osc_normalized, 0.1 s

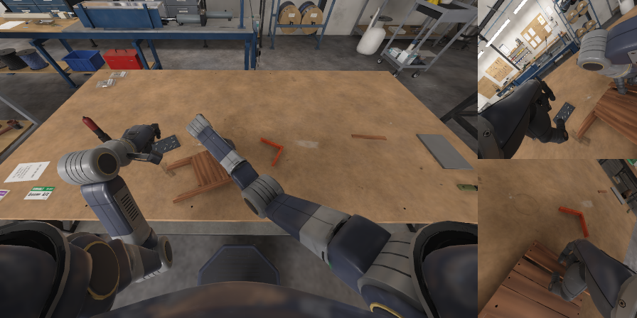R 541 73 68, -7 18 -98, 39 -90 -19, 11, tips 18 30 106, 17 66 108, 6 45 63, -10 43 56, -22 42 51. L 449 270 255, 35 0 -94, -94 0 -35, 27, tips 16 -18 106, 16 -76 107, 6 -44 74, -10 -40 66, -21 -39 60. Base. Head 0 55. Camera 106 1 670, 57 0 -82, 0 -100 0

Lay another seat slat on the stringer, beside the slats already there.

[0.000, -0.001, -0.023, 0.000, 0.000, 0.000, 1.00, 0.000, 0.000, 0.000, 0.000, 0.000, 0.000, 0.000, 0.000, 0.000, 0.000, 0.000, 0.000, 0.000, 0.000, 0.000, 0.000, 0.000, 0.000, 0.000, 0.000, 0.000, 0.44, 0.000, 0.000, 0.000, 0.000, 0.000, 0.000, 0.000, 0.000, 0.000, 0.000, 0.000, 0.000, 0.000, 0.000, 0.000, 0.000, 0.000, 0.000, 0.000, 0.000]
